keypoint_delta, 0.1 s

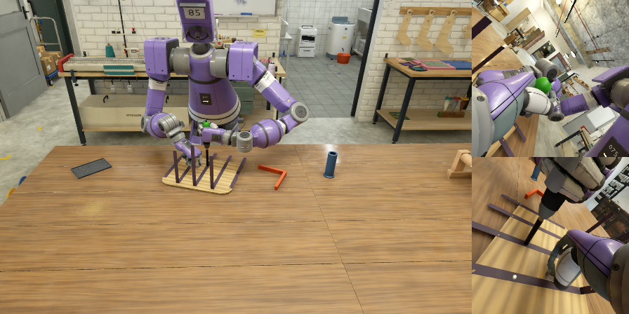R -172 760 1201, 0 100 0, 87 0 -50, 0, tips 18 40 106, 20 50 107, 7 45 64, -10 43 56. L -141 598 1308, -50 -3 86, 86 4 50, 0, tips 35 -64 102, 20 -38 67, 6 -37 67, -10 -35 60. Base. Camera 1547, 1 50 86, 100 -2 0

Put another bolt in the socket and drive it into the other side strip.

R500500499500500501500500501t500503499i500497498m500500500r500500501 L501504499499498500499498500t499499499i501492490m500493492r498490493 B500500500
